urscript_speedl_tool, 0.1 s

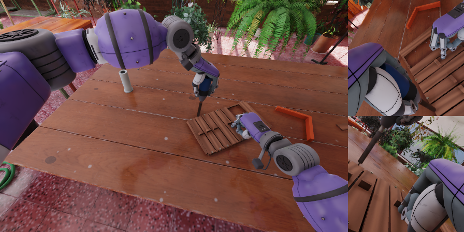R 242 449 323, -15 84 52, -24 -54 80, 0, tips 21 44 81, 17 47 124, 7 44 75, -10 40 66. L 105 327 383, -2 100 -2, -96 -3 -29, 27, tips 15 -27 124, 21 -69 125, 4 -69 124, -13 -65 122. Base. Head 13 50. Camera 476, 0 77 64, 100 0 0

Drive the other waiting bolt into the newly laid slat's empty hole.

speedl(in_tool([0.000, 0.000, 0.000, 0.00, 0.00, 0.00]), a=5) # right
rq_move(255) # right
set_thumb([0.000, 0.000, 0.000]) # right
set_index([0.000, 0.000, 0.000]) # right
set_middle([0.000, 0.000, 0.000]) # right
set_ring([0.000, 0.000, 0.000]) # right
speedl(in_tool([-0.001, -0.001, 0.011, 0.00, 0.00, 0.00]), a=5) # left
rq_move(221) # left
set_thumb([0.000, 0.000, 0.000]) # left
set_index([0.000, 0.000, 0.000]) # left
set_middle([0.000, 0.000, 0.000]) # left
set_ring([0.000, 0.000, 0.000]) # left
set_base([0.000, 0.000, 0.00])
set_head([0.00, 0.00])
